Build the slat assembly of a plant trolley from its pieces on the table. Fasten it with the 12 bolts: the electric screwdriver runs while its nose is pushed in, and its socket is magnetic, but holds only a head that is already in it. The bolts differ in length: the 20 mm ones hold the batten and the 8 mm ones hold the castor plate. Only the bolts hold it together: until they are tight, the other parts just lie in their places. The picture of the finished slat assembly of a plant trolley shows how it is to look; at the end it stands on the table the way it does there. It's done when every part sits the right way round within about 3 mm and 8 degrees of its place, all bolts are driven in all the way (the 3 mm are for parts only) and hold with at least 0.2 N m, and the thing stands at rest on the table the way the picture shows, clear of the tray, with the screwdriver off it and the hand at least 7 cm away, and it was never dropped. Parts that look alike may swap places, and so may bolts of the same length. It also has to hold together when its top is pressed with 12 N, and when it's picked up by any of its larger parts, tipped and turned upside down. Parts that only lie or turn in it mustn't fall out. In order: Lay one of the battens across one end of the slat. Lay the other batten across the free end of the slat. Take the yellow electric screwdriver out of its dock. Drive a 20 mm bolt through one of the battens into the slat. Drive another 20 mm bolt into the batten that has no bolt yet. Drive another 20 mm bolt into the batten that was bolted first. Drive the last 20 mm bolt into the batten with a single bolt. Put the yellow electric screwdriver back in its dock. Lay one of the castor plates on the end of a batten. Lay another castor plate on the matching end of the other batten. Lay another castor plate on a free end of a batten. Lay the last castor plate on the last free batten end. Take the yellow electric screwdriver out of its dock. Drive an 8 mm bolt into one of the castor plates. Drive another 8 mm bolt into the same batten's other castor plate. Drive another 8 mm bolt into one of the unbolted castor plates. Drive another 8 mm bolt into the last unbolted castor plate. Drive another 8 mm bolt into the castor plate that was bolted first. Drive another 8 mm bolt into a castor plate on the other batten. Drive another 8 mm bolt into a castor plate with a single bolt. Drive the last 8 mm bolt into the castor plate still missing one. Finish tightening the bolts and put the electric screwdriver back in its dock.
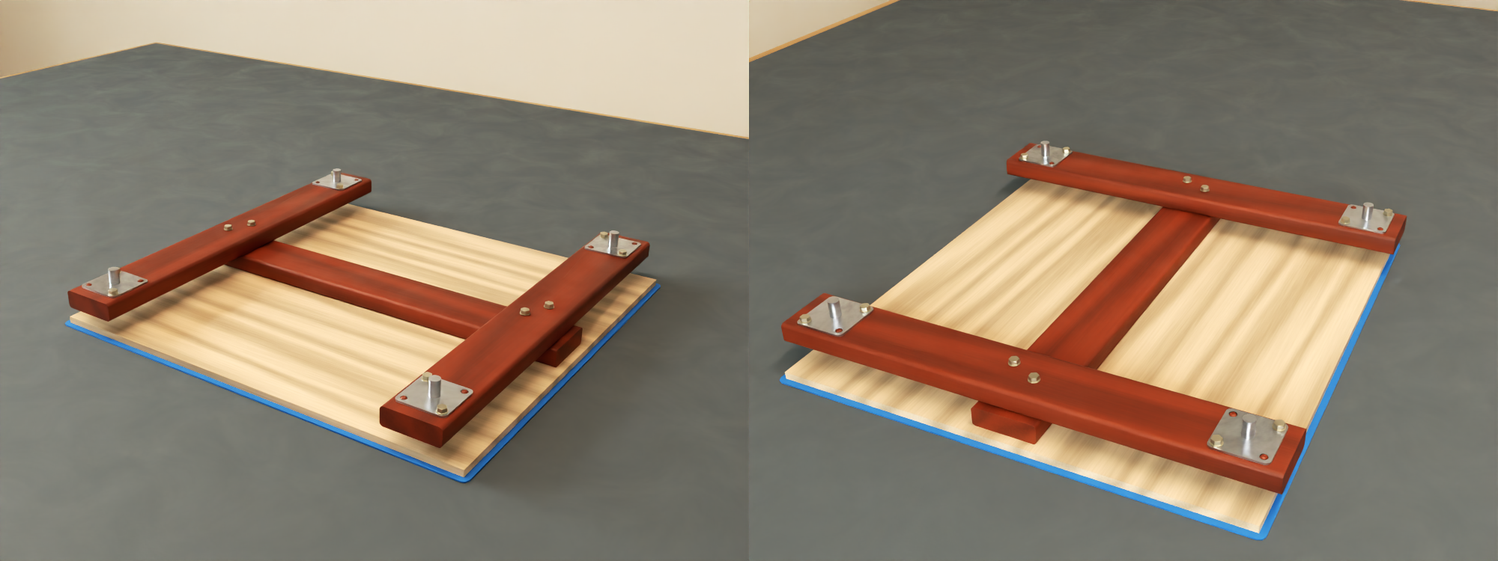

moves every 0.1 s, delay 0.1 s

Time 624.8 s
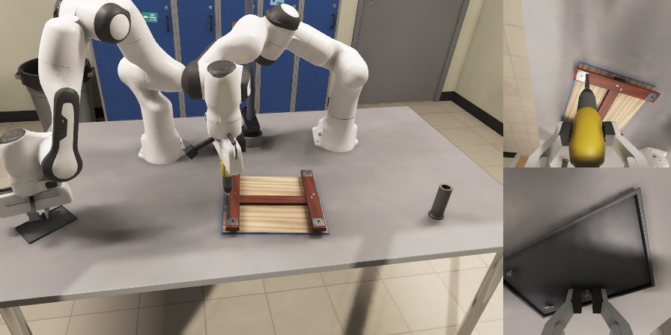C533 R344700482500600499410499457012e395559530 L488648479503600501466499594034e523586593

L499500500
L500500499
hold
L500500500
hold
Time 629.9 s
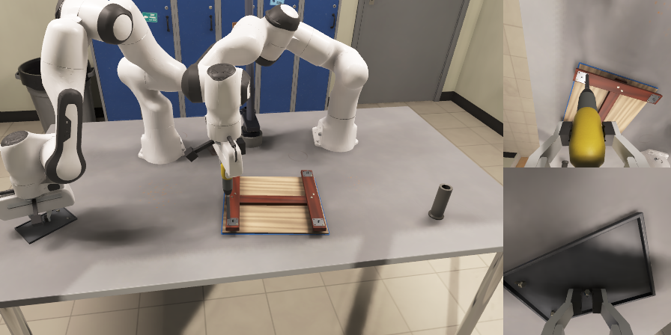C533 R347700479499600499410499457012e397560529 L488650479503600501466500594034e522586593

hold
R500497500
R499494501 L501505500
R498490504
R497488506
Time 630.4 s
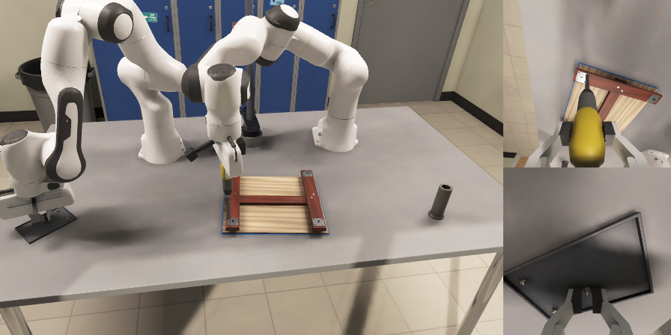C533 R347698480499600499410499457012e397558531 L488650479503600501466500594034e522586593

R497488506
R498491505
R498496504
L500505501
hold
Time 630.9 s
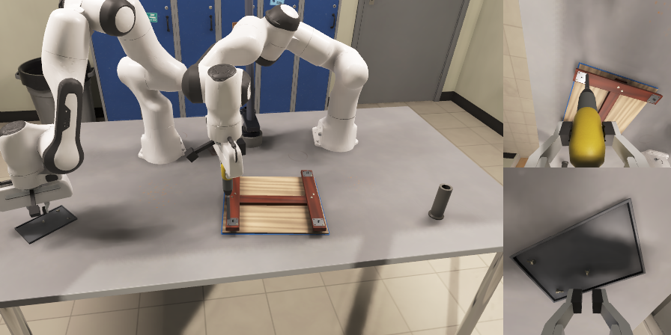C533 R346694482499600499410499457012e398555534 L488650479502600501466500594034e522586593

hold
hold
hold
hold
hold
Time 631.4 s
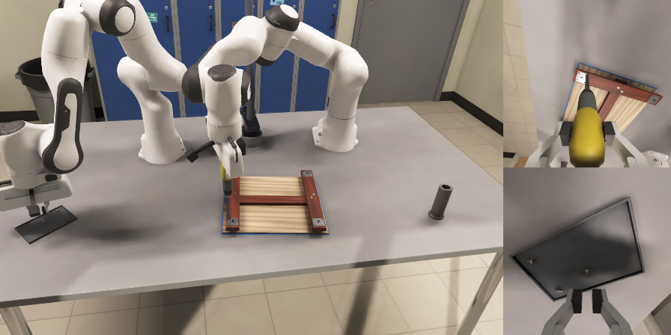C533 R346694482500600499410499457012e398555534 L488650479502600501465500594034e522586593

hold
hold
hold
hold
hold
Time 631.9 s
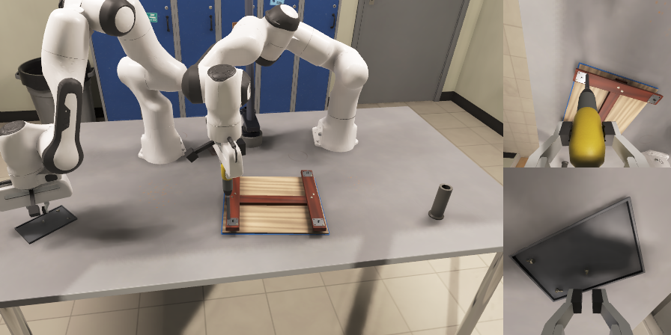C533 R346694482500600499410499457012e398555534 L488650479503600501466500594034e522586593

hold
hold
hold
hold
hold
